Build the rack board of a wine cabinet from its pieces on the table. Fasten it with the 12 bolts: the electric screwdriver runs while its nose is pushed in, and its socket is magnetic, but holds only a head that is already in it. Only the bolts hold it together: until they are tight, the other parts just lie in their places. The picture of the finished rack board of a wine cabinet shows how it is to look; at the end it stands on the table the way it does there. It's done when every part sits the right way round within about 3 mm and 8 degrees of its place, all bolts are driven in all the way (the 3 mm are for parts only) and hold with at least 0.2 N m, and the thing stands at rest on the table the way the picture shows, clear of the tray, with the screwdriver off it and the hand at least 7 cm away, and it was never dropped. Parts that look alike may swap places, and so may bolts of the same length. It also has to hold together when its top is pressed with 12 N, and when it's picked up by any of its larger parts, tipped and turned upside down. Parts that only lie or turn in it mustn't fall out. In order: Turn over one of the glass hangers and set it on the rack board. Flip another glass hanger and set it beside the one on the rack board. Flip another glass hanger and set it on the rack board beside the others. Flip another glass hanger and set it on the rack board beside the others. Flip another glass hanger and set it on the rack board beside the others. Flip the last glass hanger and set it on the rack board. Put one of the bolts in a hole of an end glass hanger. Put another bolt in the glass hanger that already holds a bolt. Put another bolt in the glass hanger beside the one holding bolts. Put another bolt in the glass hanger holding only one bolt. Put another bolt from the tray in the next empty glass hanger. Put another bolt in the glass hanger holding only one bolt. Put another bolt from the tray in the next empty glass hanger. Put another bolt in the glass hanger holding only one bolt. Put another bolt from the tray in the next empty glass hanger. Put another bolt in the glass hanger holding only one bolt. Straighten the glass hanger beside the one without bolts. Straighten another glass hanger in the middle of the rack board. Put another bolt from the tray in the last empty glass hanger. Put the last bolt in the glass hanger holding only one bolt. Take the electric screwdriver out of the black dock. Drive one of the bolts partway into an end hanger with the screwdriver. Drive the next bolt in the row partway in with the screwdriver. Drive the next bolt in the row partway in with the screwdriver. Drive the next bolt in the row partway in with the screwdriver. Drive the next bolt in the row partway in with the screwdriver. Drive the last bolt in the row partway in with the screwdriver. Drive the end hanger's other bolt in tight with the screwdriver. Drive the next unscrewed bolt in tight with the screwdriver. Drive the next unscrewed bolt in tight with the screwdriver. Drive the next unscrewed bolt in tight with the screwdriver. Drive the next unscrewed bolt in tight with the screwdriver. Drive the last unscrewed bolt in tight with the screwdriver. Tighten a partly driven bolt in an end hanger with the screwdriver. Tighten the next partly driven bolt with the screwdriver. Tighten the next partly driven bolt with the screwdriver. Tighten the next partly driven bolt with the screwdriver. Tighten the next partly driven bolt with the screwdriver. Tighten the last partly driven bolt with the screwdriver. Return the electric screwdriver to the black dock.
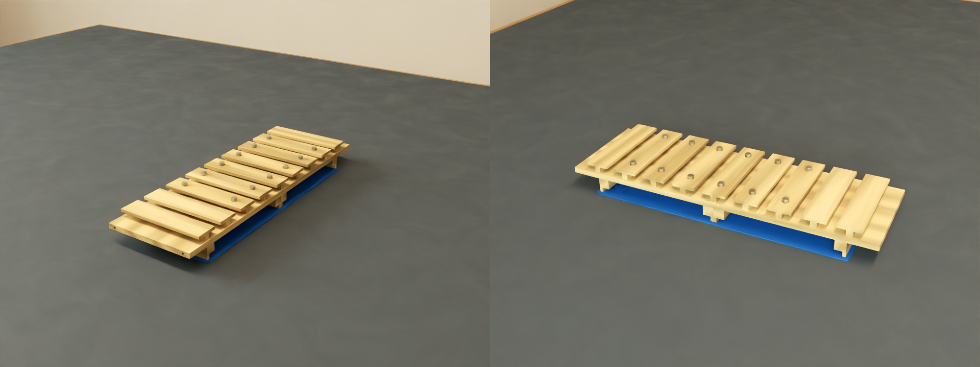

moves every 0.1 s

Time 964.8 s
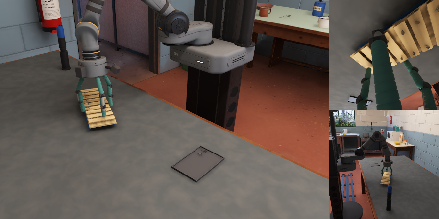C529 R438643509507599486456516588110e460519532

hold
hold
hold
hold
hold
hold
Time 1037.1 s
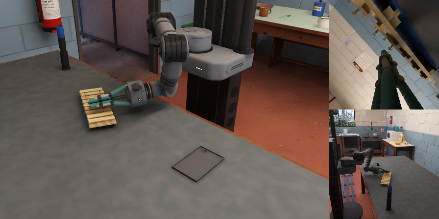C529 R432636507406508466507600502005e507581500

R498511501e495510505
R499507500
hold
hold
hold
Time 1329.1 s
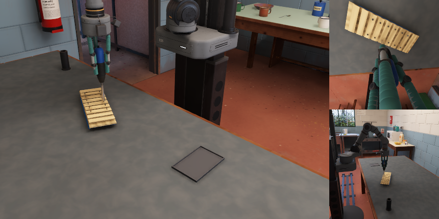C529 R439609527500600500400500507035e483499544

hold
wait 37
R500501500
R500503500e501506501
R500506500
R500506500
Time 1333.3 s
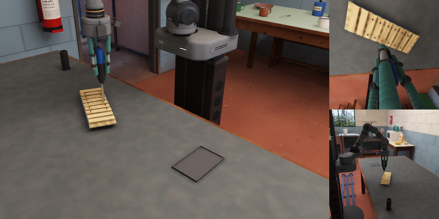C529 R439610527500600500400500507035e483501544

hold
hold
hold
hold
hold
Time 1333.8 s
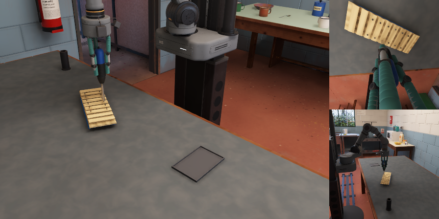C529 R439610527500600500400500507035e483501544

hold
hold
hold
hold
hold
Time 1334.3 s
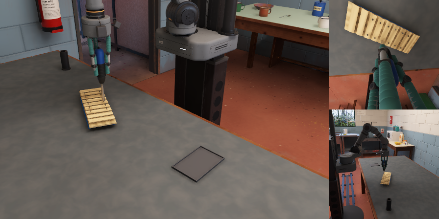C529 R439610527500600500400500507035e483501544

hold
hold
hold
hold
hold
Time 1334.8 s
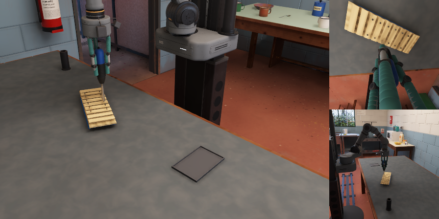C529 R439610527500600500400500507035e483501544

hold
hold
hold
hold
hold
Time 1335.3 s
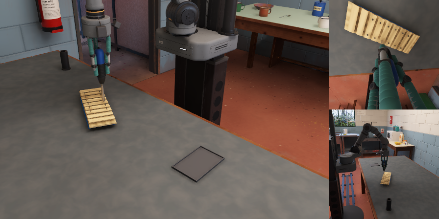C529 R439610527500600500400500507035e483501544

hold
hold
hold
hold
hold
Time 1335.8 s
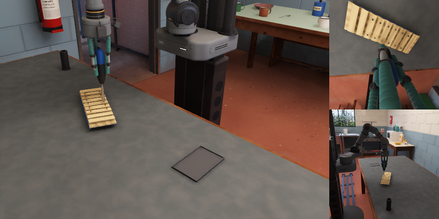C529 R439610527500600500400500507035e483501544

hold
hold
hold
hold
hold
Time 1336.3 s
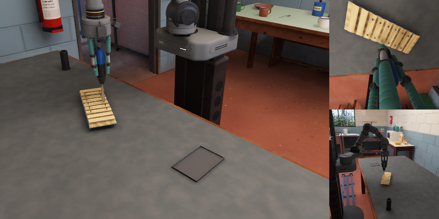C529 R439610527500600500400500507035e483501544

hold
hold
hold
hold
hold
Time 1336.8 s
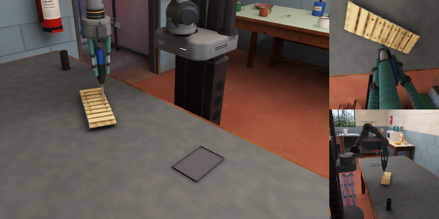C529 R439610527500600500400500507035e483501544

hold
hold
hold
hold
hold
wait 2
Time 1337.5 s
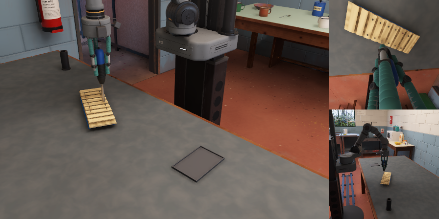C529 R439610527500600500400500507035e483501544

hold
hold
hold
hold
hold
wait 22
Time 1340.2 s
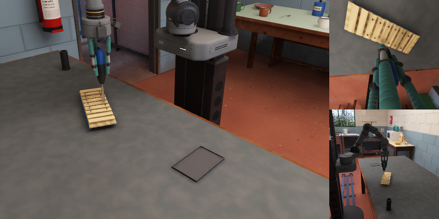C529 R439610527500600500400500507035e483501544

R500502500500498500500
R500501500500494500500
R500494499500494500500
R500483499
R500481499
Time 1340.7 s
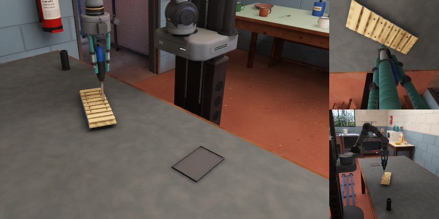C529 R439606526500600500400500500035e484500545

R500487500
R500496497
R500500492500501500500
R502502487500503500500
R503504485500504500500
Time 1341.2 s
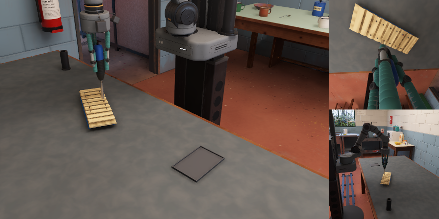C529 R439605523500600500400500503035e485499544

R502504484500503500500e500507492
R501502486499503500500
R501501491
R500499496
hold
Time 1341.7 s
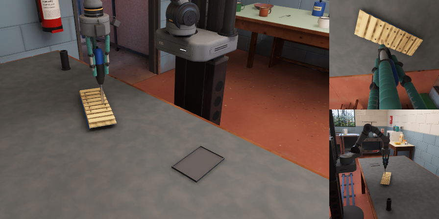C529 R440606518500600499400500507035e484502541

hold
hold
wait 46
R501499500501502500500
R502500502501508500500
R504501503500514500500
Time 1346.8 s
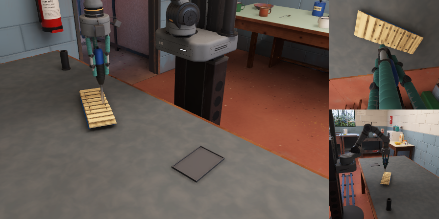C529 R440607518500600500401500515035e485502541

R506501504500516500500
R505500504501515500500
R503499502501509500500
R501499501
hold
hold
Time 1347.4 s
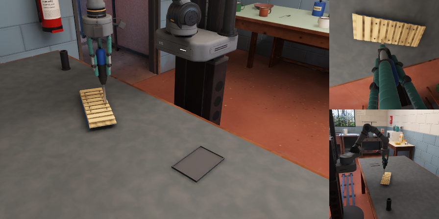C529 R442607519500600501405500532035e486501541

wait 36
R500499499
hold
hold
hold
hold
hold
hold
hold
hold
hold
hold
hold
hold
hold
hold
hold
hold
hold
hold
hold
hold
hold
hold
hold
hold
hold
hold
hold
hold
hold
hold
hold
hold
hold
hold
R499499500
hold
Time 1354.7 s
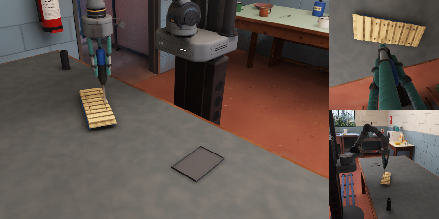C529 R442607519500600501405500532035e486502541

hold
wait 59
R500499500
R500501500
R500503500e502505500
hold
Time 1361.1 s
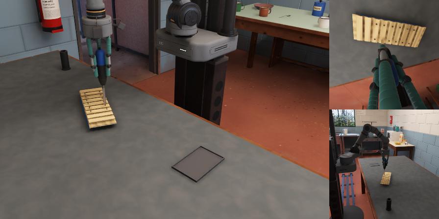C529 R442608519500600501405500532035e486502541

R500500500
hold
hold
hold
hold
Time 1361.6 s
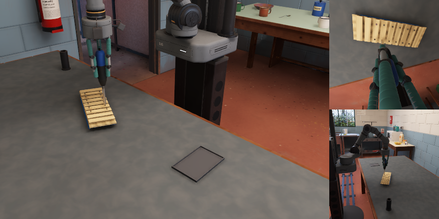C529 R441609519500600501405500532035e486503541

hold
hold
hold
hold
hold
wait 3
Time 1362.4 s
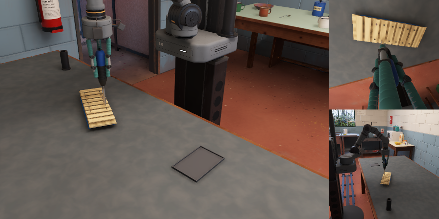C529 R442609519500600501405500532035e486503541

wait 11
R500500500
R500501500
hold
hold
hold
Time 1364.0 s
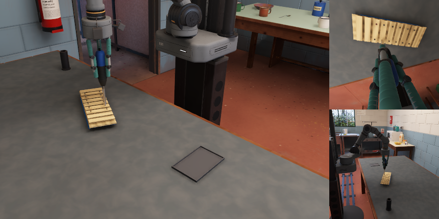C529 R442609519500600501405500532035e486503541

hold
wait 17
R500501500
R500503500e502504501
R500506500
R500506500
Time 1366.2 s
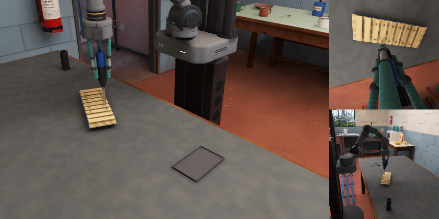C529 R442610519500600501405500532035e486504541

hold
hold
hold
hold
hold
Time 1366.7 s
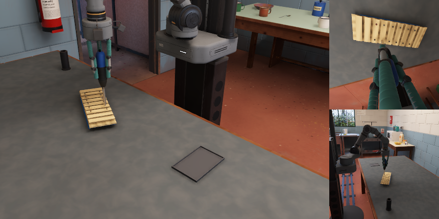C529 R442610519500600501405500532035e486504541

hold
hold
hold
hold
hold
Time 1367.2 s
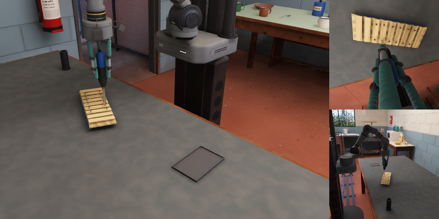C529 R442610519500600501405500531035e486504541

hold
hold
hold
hold
hold
